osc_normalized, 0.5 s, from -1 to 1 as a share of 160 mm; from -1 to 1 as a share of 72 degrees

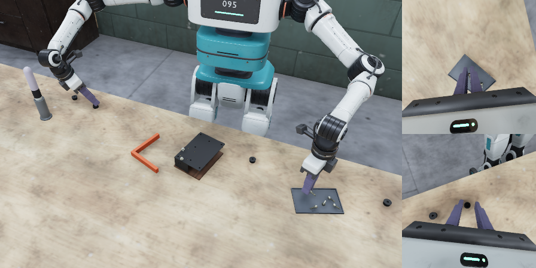R 309 -516 42, -34 25 -90, 60 80 0, 36. L 521 363 39, 0 -5 -100, -90 43 -2, 8. Base. Camera 1271 244 918, -70 -22 -68, -29 96 -1

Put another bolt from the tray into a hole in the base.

[0.000, 0.000, 0.000, 0.000, 0.000, 0.000, 0.44, -0.112, -0.672, 0.191, -0.299, 0.049, 0.072, 0.89, 0.000, 0.000, 0.000]
